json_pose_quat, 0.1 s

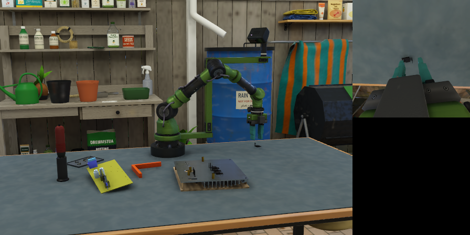R -5 466 56, 0 0 -100, 24 -97 1, 36. Camera 1863 -316 510, -97 19 -17, 19 98 -1
{"arm": {"position": [-0.005, 0.466, 0.056], "rotation": [0.003, 0.992, 0.123, 0.001], "gripper": 0.036}}

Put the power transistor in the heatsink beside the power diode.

{"arm": {"position": [-0.013, 0.472, 0.041], "rotation": [-0.001, 0.992, 0.129, 0.000]}}
